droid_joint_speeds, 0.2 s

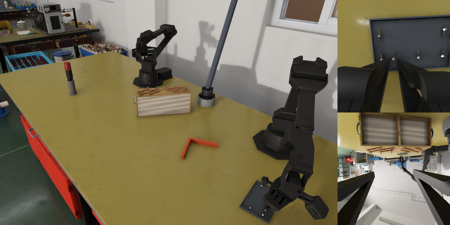R joints 12 -60 158 72 55 -88, 197 -277 222, 35 88 -32, -93 37 -2, 66. L joints -27 20 102 12 64 59, 426 617 28, 0 -21 -98, -100 -5 1, 11. Camera 1002 781 664, -58 -64 -50, -74 67 1

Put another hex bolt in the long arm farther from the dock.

[0.00, 0.00, 0.00, 0.00, 0.00, 0.00, 0.00, 0.01, 0.07, 0.05, 0.03, -0.09, 0.01, 0.83]
